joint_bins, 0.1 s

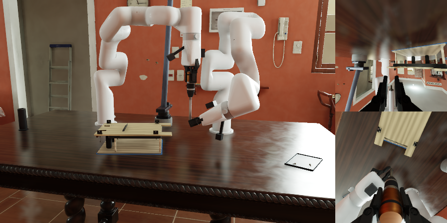R joints 47 26 23 72 -11 84 126, 330 200 305, 1 0 -100, -84 -54 -1, 34. L joints -26 10 10 143 47 81 23, 338 226 111, -31 -85 -42, 94 -34 0, 14. Camera 1505 368 386, -96 -22 -19, -22 97 1

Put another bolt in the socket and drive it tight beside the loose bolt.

127 125 128 129 129 130 127 68 126 128 126 124 124 131 131 74
